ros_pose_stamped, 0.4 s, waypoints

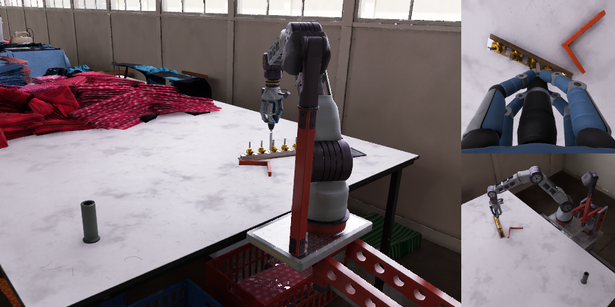R 851 -340 175, 0 -2 -100, -12 99 -2, 5, tips 19 -11 146, 18 10 145, -18 11 145, -18 -12 146. Base. Camera -368 975 635, 71 -63 -33, -66 -75 2
pose: {position: {x: 0.8509, y: -0.3402, z: 0.1746}, orientation: {x: 0.060, y: -0.998, z: 0.011, w: 0.003}}
gripper: {position: 0.0048}
thumb: {thumb_x: 0.0187, thumb_y: -0.0108, thumb_z: 0.1457}
index: {index_x: 0.0184, index_y: 0.0101, index_z: 0.1453}
middle: {middle_x: -0.0184, middle_y: 0.0105, middle_z: 0.1454}
ring: {ring_x: -0.0184, ring_y: -0.0117, ring_z: 0.1457}
base: {forward: 0.0000, left: 0.0000, turn_left: 0.000}

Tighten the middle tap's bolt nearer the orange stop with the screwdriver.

pose: {position: {x: 0.8509, y: -0.3402, z: 0.1666}, orientation: {x: 0.060, y: -0.998, z: 0.010, w: -0.003}}
gripper: {position: 0.0000}
thumb: {thumb_x: 0.0157, thumb_y: 0.0051, thumb_z: 0.1379}
index: {index_x: 0.0264, index_y: -0.0119, index_z: 0.1334}
middle: {middle_x: -0.0104, middle_y: -0.0124, middle_z: 0.1335}
ring: {ring_x: -0.0104, ring_y: 0.0123, ring_z: 0.1328}
base: {forward: 0.0000, left: -0.0003, turn_left: 0.000}
